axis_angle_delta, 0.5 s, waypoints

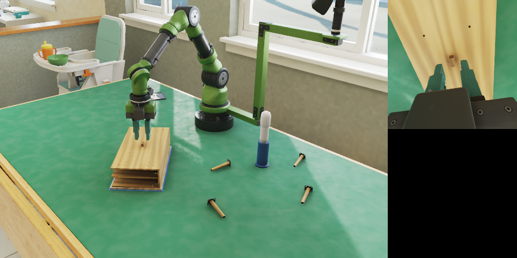R 430 91 115, 0 0 -100, 72 -69 0, 28. Camera 1105 1139 717, -59 -68 -42, -76 66 0

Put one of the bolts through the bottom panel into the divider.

position: -9.4 -8.1 2.7; rotation: -0.04 0.13 -0.99 32.3; gripper: 1.0
